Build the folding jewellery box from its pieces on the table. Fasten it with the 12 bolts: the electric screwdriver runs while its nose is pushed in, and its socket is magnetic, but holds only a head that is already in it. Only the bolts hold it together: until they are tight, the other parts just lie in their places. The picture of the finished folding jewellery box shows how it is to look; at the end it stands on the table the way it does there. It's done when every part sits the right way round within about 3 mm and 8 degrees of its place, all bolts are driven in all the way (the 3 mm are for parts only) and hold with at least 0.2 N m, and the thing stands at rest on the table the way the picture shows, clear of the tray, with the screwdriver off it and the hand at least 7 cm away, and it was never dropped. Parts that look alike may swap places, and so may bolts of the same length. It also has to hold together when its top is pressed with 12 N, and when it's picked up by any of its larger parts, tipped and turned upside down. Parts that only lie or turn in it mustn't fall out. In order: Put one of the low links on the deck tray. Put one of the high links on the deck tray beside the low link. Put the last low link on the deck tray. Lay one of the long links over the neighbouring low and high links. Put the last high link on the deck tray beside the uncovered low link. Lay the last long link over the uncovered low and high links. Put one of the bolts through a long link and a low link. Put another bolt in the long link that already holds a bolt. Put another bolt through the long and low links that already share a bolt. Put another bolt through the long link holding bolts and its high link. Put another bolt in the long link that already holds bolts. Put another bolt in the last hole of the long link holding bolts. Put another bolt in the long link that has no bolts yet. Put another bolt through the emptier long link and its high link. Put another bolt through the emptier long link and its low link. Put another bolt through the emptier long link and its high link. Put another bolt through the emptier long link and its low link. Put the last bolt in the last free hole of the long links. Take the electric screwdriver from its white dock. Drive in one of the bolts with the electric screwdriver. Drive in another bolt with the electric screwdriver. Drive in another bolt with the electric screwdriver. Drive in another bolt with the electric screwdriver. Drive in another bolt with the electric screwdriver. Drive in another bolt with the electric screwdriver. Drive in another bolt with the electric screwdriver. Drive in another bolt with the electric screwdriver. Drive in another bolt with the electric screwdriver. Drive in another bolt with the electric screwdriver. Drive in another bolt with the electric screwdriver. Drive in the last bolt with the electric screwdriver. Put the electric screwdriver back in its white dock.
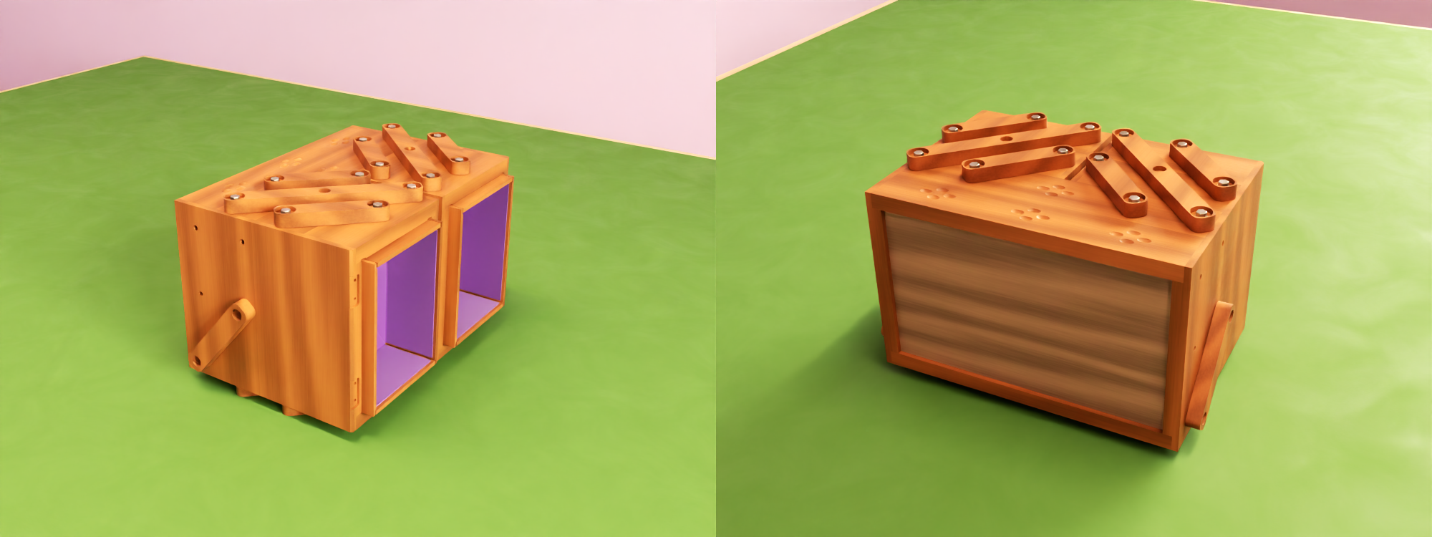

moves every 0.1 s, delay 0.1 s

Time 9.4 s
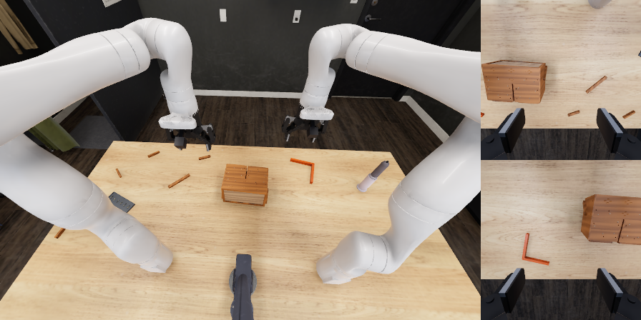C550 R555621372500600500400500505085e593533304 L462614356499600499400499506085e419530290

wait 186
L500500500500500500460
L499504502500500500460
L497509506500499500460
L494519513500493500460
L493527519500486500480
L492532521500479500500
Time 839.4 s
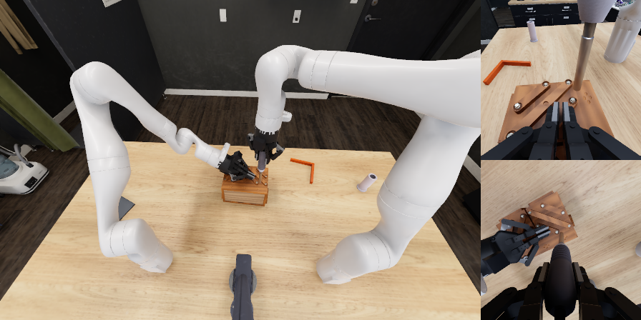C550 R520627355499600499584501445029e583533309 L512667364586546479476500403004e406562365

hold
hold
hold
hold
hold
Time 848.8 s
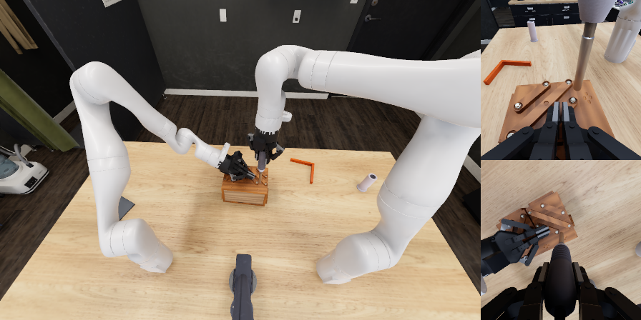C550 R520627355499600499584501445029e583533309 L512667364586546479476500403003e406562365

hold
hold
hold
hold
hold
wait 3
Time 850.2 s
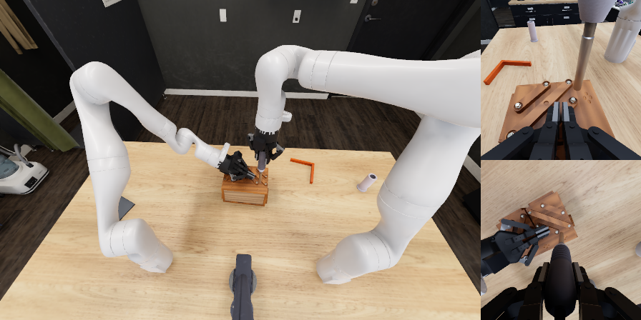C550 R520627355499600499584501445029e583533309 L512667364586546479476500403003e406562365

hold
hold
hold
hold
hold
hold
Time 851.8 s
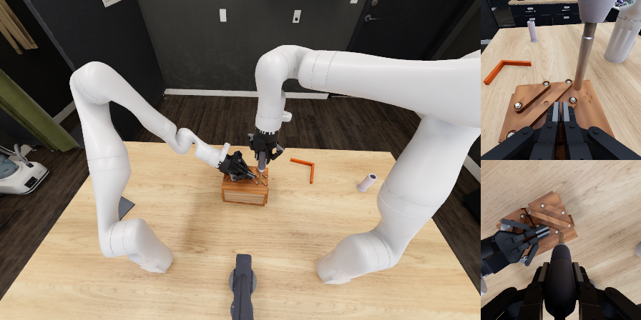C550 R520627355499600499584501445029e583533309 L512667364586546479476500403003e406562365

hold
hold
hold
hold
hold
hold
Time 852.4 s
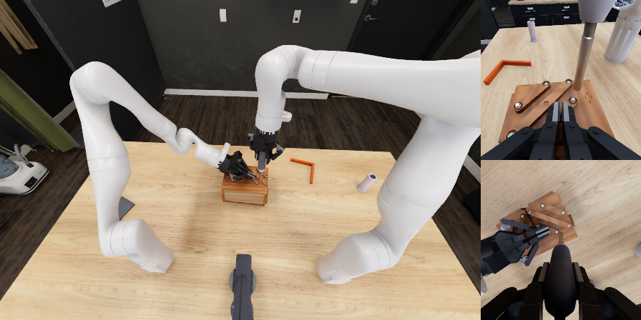C550 R520627355499600499584501445029e583533309 L512667364586546479476500403003e406562365

hold
hold
hold
hold
hold
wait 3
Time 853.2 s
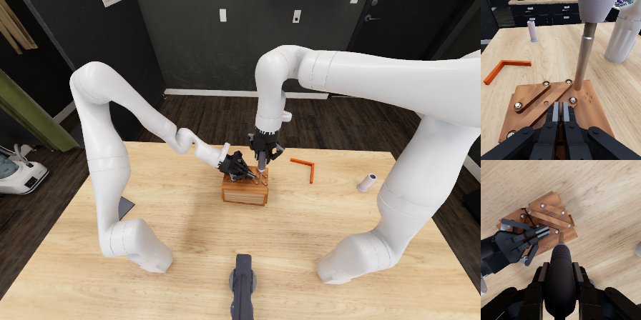C550 R520627355499600499584501445029e583533309 L512667364586546479476500403003e406562365

hold
hold
hold
hold
hold
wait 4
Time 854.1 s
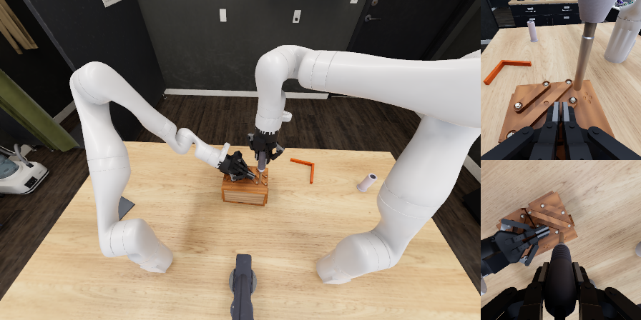C550 R520627355499600499584501445029e583533309 L512667364586546479476500403003e406562365

hold
hold
hold
hold
hold
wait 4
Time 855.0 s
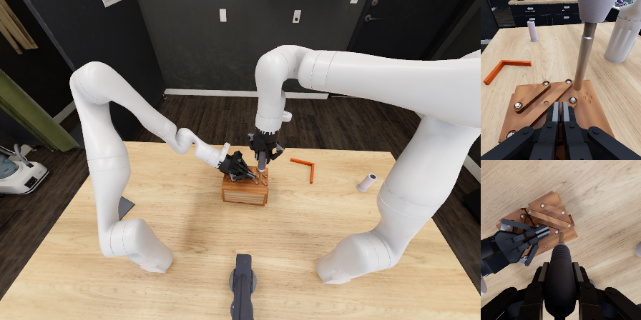C550 R520627355499600499584501445029e583533309 L512667364586546479476500403003e406562365

hold
hold
hold
hold
hold
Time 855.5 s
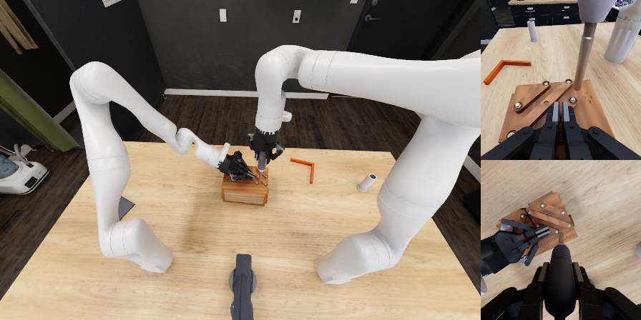C550 R520627355499600499584501445029e583533309 L512667364586546479476500403003e406562365

hold
hold
hold
hold
hold
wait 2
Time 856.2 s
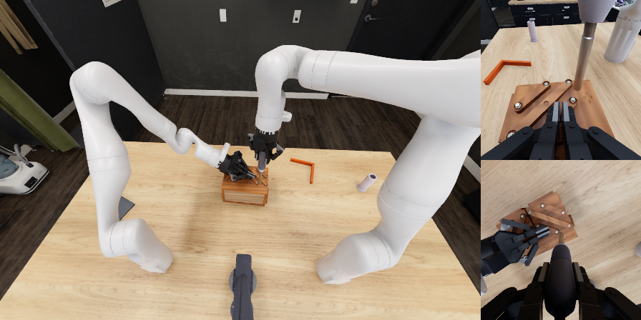C550 R520627355499600499584501445029e583533309 L512667364586546479476500403003e406562365

hold
hold
hold
hold
hold
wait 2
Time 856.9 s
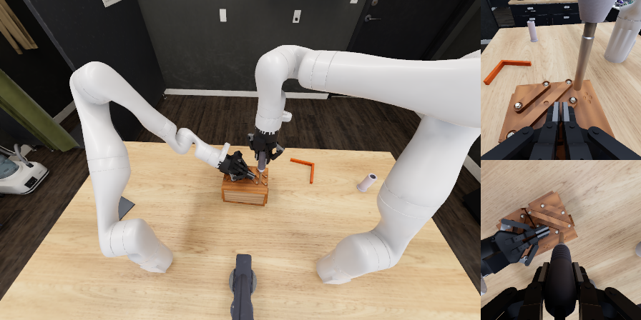C550 R520627355499600499584501445029e583533309 L512667364586546479476500403003e406562365

hold
hold
hold
hold
hold
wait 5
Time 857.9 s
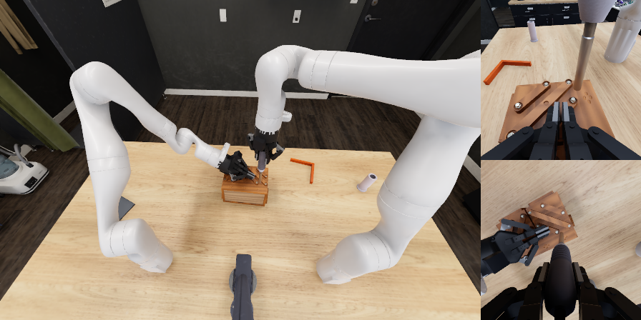C550 R520627355499600499584501445029e583533309 L512667364586546479476500403003e406562365

hold
hold
hold
hold
hold
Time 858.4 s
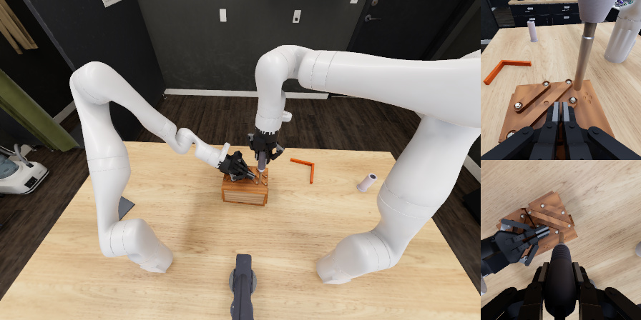C550 R520627355499600499584501445029e583533309 L512667364586546479476500403003e406562365

hold
hold
hold
hold
hold
hold
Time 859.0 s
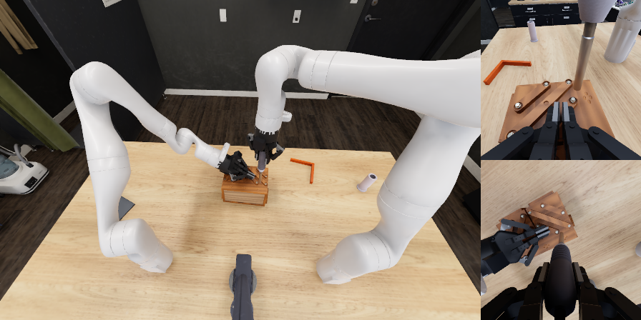C550 R520627355499600499584501445029e583533309 L512667364586546479476500403003e406562365

hold
hold
hold
hold
hold
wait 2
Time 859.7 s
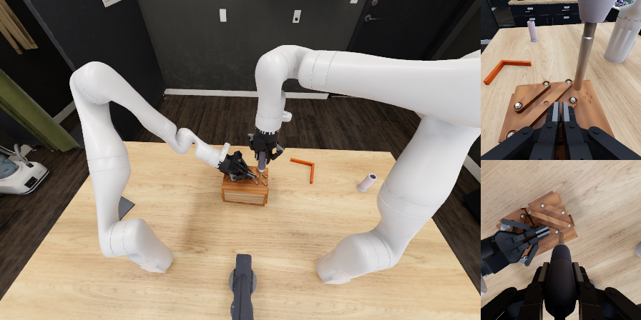C550 R520627355499600499584501445029e583533309 L512667364586546479476500403003e406562365

hold
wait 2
R499500501
R497500503
R495501504e499503511
R495502505
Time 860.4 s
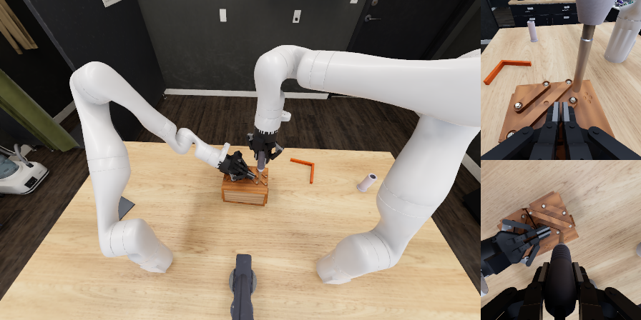C550 R519628356499600499584501445029e582534311 L512667364586546479476500403003e406562365

R496503505
R497504503
R498504501
R499504500
R500503500
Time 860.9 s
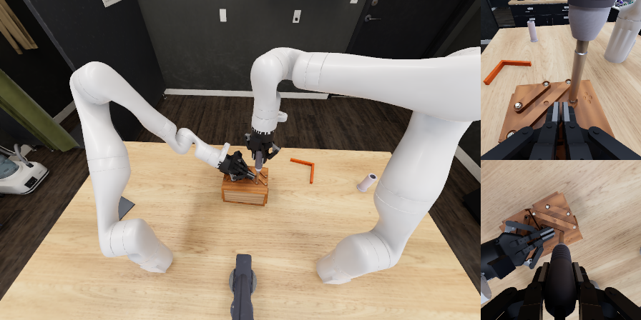C550 R517630358499600499584501445029e582535313 L512667364586546479476500403003e406562365

R500502499
R500504500
hold
R500505500
R500505500
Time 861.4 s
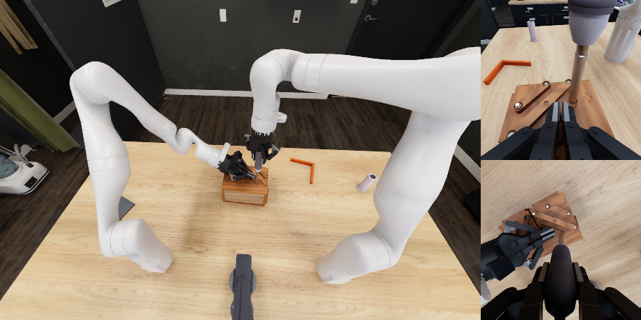C550 R517630358499600499584500445029e581535314 L512667364586546479476500403003e406562365

hold
hold
R499505501
hold
R499505500
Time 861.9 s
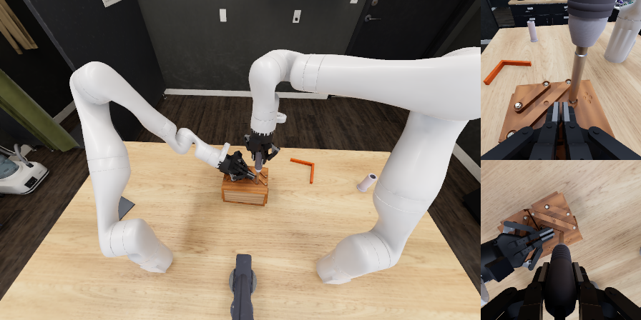C550 R517631358500600499584500445029e581535314 L512667364586546479476500403003e406562365

hold
R500505499
R500505500
hold
hold
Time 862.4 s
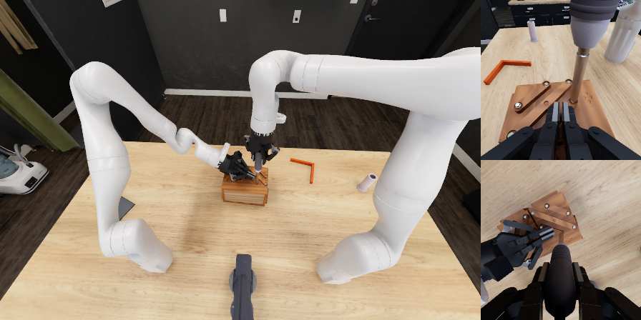C550 R517631358499600499584500445029e581535314 L512667364586546479476500403003e406562365

R500505500
hold
hold
hold
R501504501
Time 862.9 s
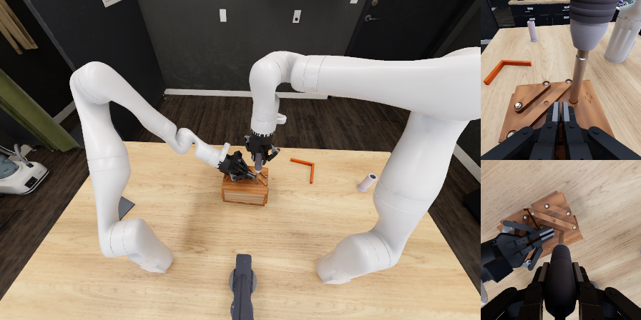C550 R517631357499600499584500445029e581535314 L512667364586546479476500403003e406562365

hold
hold
R500504501
hold
hold
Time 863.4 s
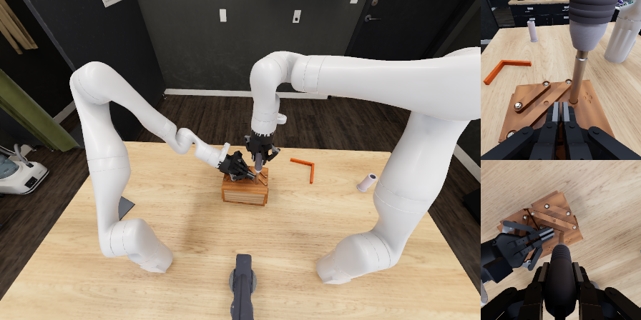C550 R517632358499600499584500445029e581535314 L512667364586546479476500403003e406562365

hold
hold
hold
hold
hold
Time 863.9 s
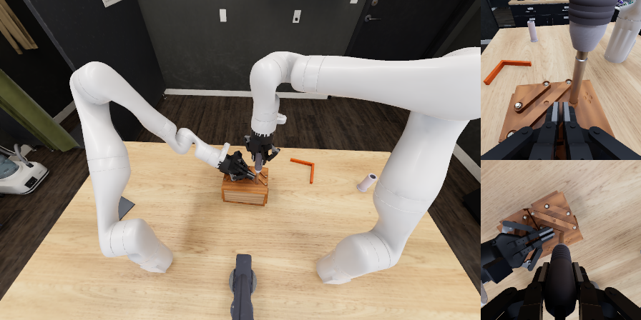C550 R517632358499600499584500445029e581535314 L512667364586546479476500403004e406562365

hold
hold
R500504501
hold
hold
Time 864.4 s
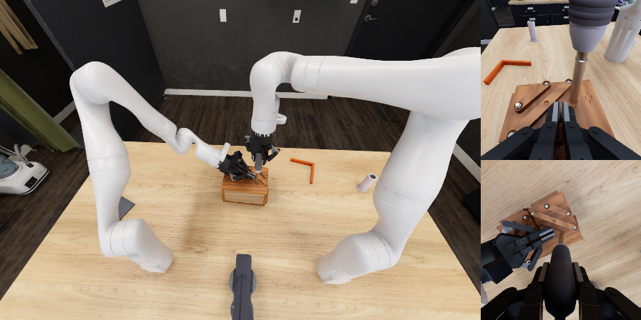C550 R517632358499600499584500445029e581535314 L512667364586546479476500403003e406562365

hold
R500504501
hold
R500504501
R500504500
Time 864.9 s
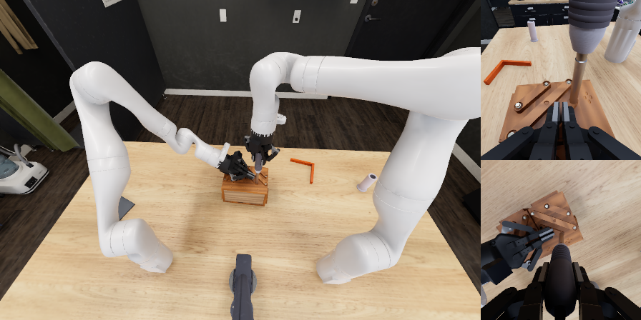C550 R517632358499600499584500445029e581535315 L512667364586546479476500403003e406562365

hold
R500504500
hold
hold
R500504501
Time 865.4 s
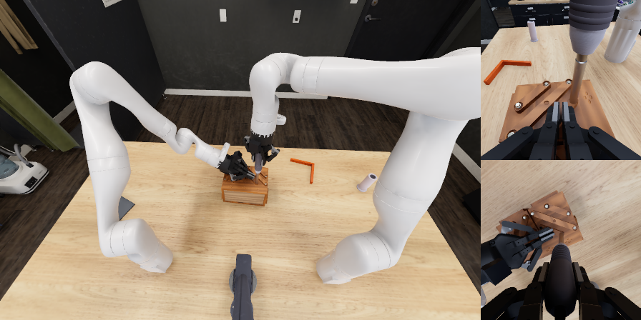C550 R517632358499600499584500446029e581535314 L512667364586546479476500403003e406562365

R500505501
hold
hold
hold
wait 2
R500505500
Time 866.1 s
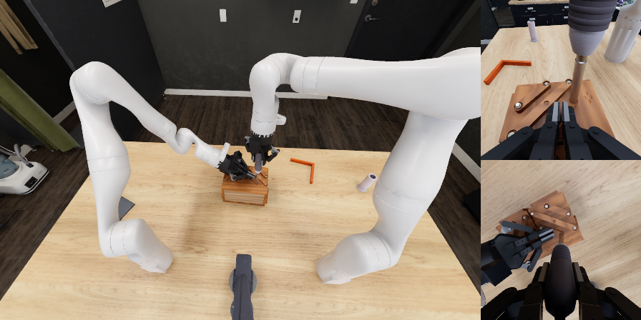C550 R517633358499600499584500445029e581535315 L512667364586546479476500403003e406562365

hold
hold
hold
hold
hold
hold
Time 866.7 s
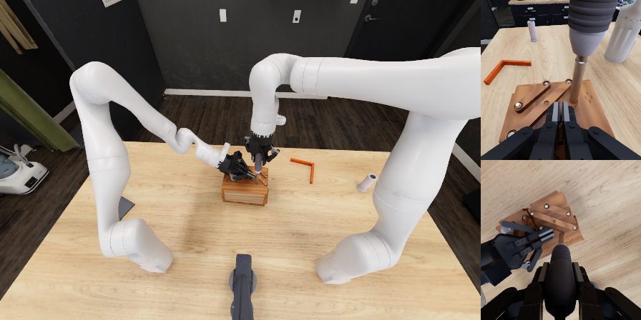C550 R517633358499600499584500445029e581535315 L512667364586546479476500403003e406562365

hold
hold
hold
hold
hold
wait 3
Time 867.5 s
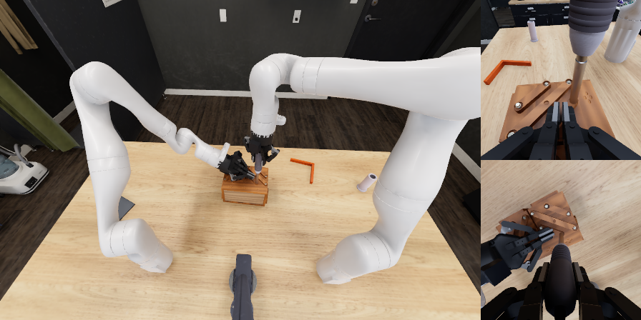C550 R517633358499600499584500445029e581535315 L512667364586546479476500403003e406562365

hold
hold
hold
hold
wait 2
R500503500
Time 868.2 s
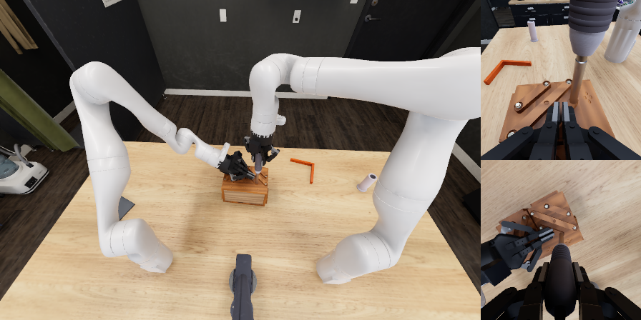C550 R517633358499600499584500445029e581535315 L512667364586546479476500403003e406562365

R500499500
R500494500 L500501499
R500492500 L500498499
R499489500 L498494499
R497488502 L495491500
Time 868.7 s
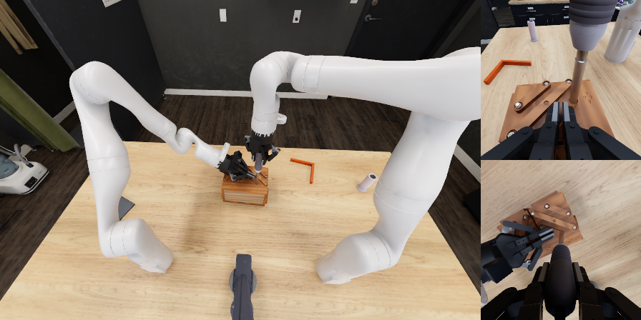C550 R517630358499600499584501445029e581535313 L512666364586546479476500403005e406561364

R491492507 L487491502
R480496516 L474494505
R474499521 L467498506
R474500520 L470504505
R480500516 L479507502
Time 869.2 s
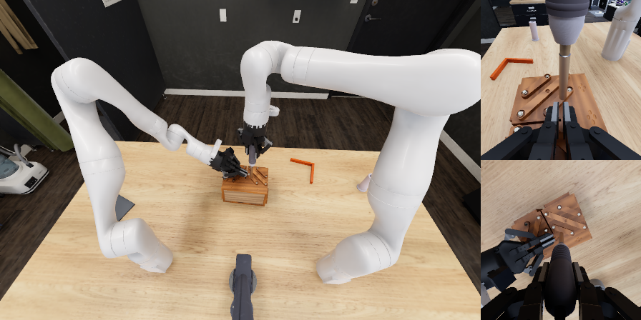C550 R509627364499600499584500445029e574539324 L501663366586547479477500403005e399558359

L489509501
R498500503 L498508500
L500507500
L499504500
hold
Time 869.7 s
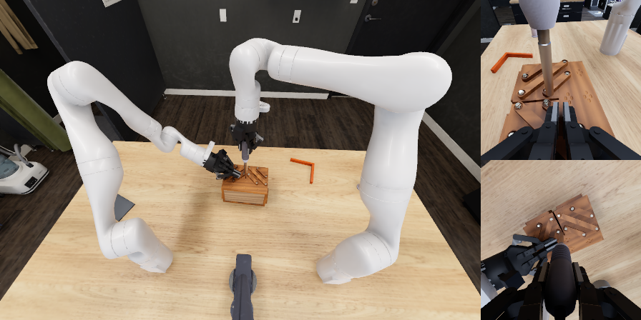C550 R505628368499600499584501445029e572541326 L497667366586546479476500403005e397561361

hold
hold
hold
hold
R500499500
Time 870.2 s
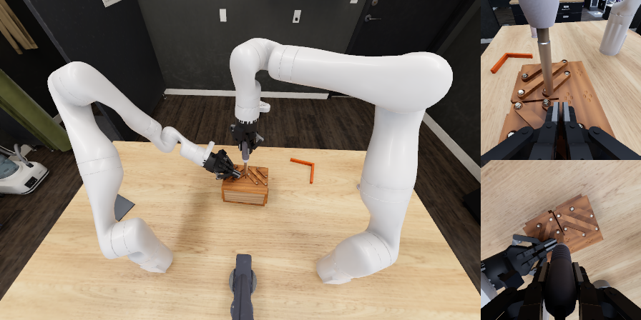C550 R505628368499600499584501445029e572541326 L497667366586546479476500403004e397561361

hold
hold
hold
hold
hold
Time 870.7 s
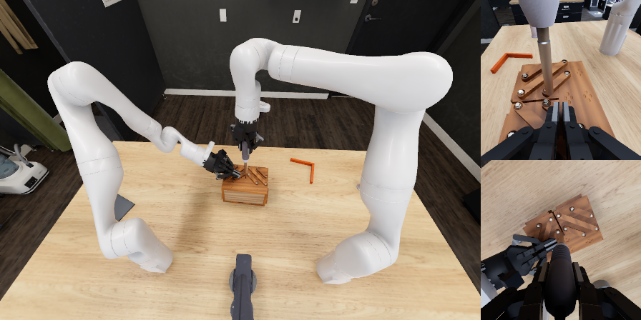C550 R505628368499600499584501445029e572541326 L497667366586546479476500403004e397561361

hold
hold
hold
hold
hold
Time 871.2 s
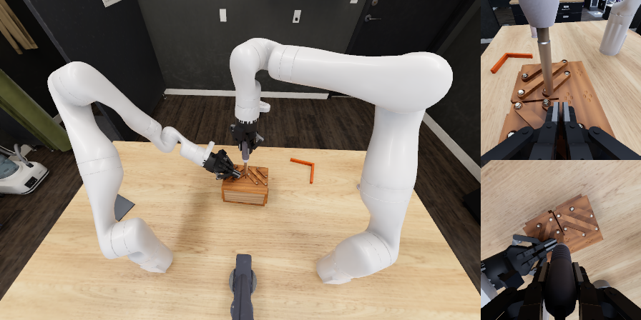C550 R505628368499600499584501445029e572541326 L497667366586546479476500403004e397561361

hold
hold
hold
hold
hold
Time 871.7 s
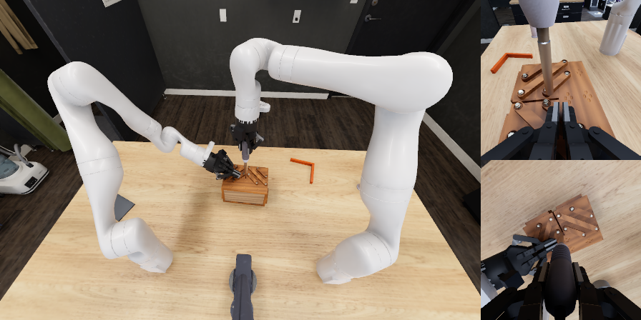C550 R505628368499600499584501445029e572541326 L497667366586546479476500403004e397561361

hold
hold
hold
hold
hold
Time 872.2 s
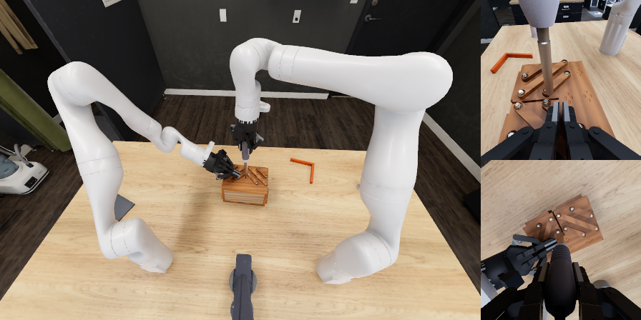C550 R505628368499600499584501445029e572541326 L497667366586546479476500403004e397561361

hold
hold
hold
hold
hold
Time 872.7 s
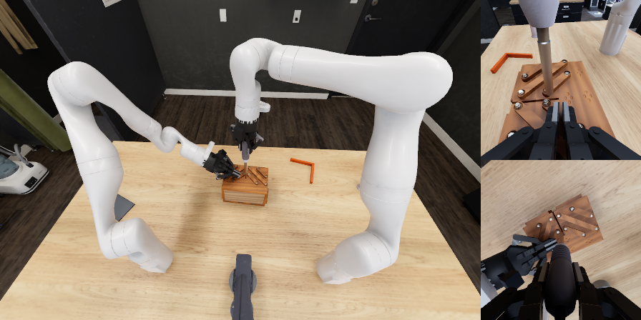C550 R505628368499600499584501445029e572541326 L497667366586546479476500403004e397561361

hold
hold
hold
hold
hold
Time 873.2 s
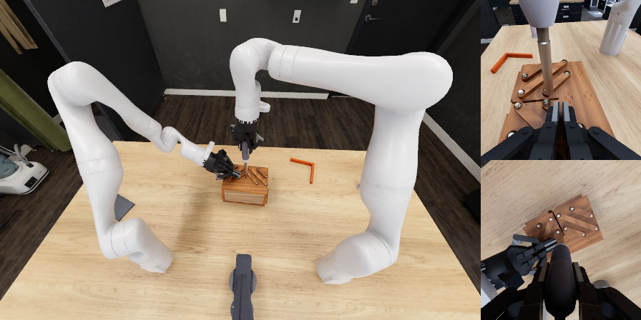C550 R505628368499600499584501445029e572541326 L497667366586546479476500403004e397561361

hold
hold
hold
hold
hold
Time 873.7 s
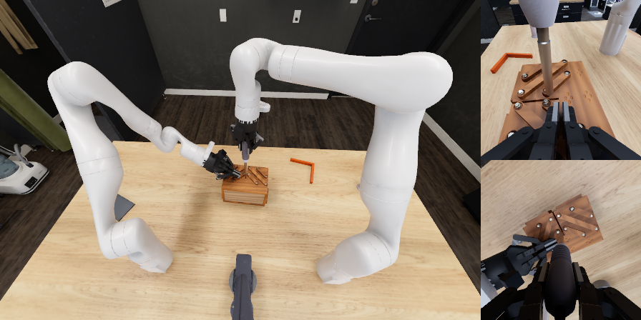C550 R505628368499600499584501445029e572541326 L497667366586546479476500403004e397561361

hold
hold
hold
hold
hold
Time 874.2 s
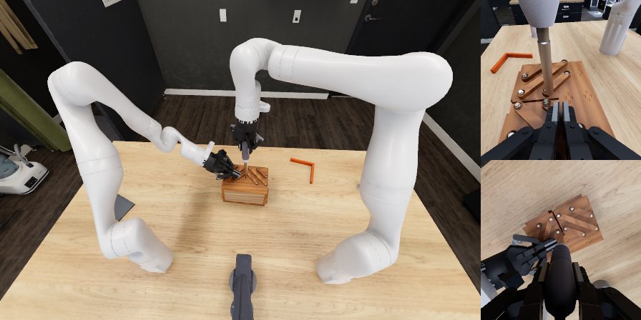C550 R505628368499600499584501445029e572541326 L497667366586546479476500403004e397561361

hold
hold
hold
hold
hold
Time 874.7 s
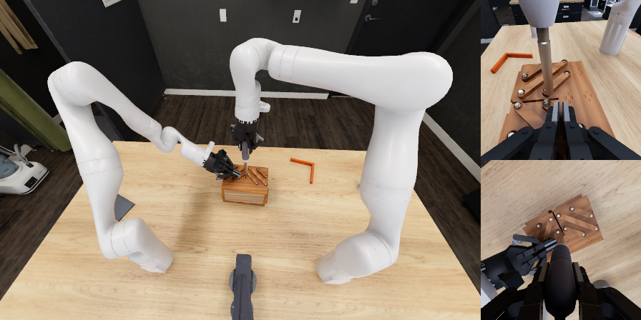C550 R505628368499600499584501445029e572541326 L497667366586546479476500403004e397561361

hold
hold
hold
hold
hold
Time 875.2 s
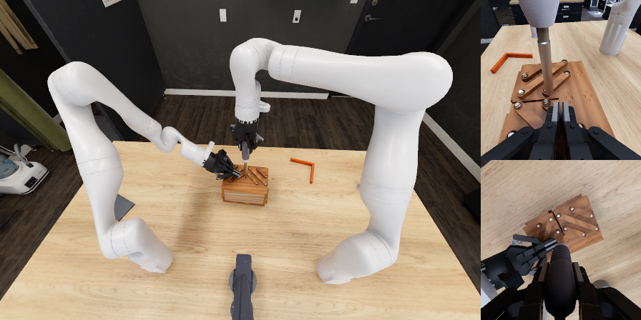C550 R505628368499600499584501445029e572541326 L497667366586546479476500403004e397561361

hold
hold
hold
hold
hold
R498499502
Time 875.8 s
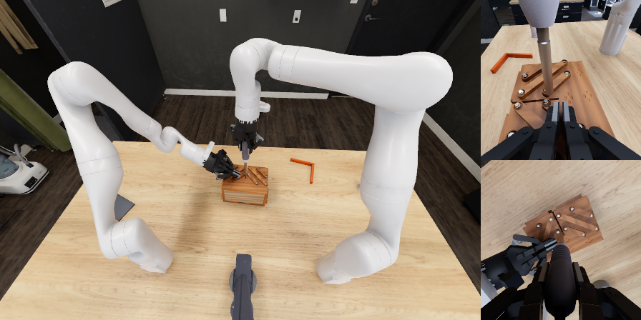C550 R505628368499600499584501445029e572541326 L497667366586546479476500403004e397561361

R497500503
R496501504
R496501505
R497502503
R499503501
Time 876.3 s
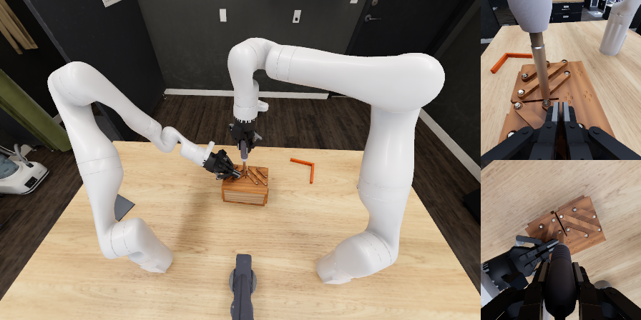C550 R503628370499600499584500445029e571542328 L497667366586546479476500403004e397561361

R499503500
R500503501
R500504501
R500503500
R501505500
